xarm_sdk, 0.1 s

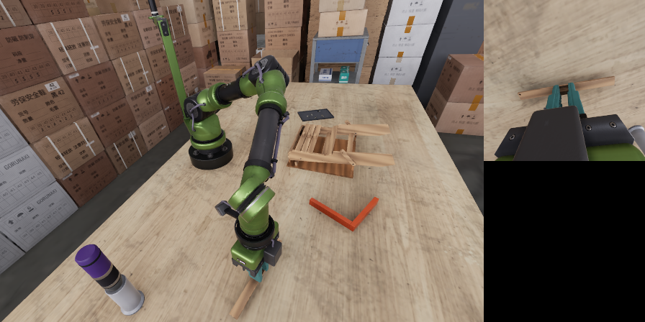R -47 -502 34, 0 0 -100, -84 -54 0, 17. Camera -134 -724 504, 27 76 -60, 91 -40 -10
arm.set_servo_cartesian([-46.7, -501.5, 34.4, 179.9, 0.1, -57.4])
arm.set_gripper_position(152)

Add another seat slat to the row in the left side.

arm.set_servo_cartesian([-41.3, -498.3, 68.4, 179.9, 0.1, -55.9])
arm.set_gripper_position(3)
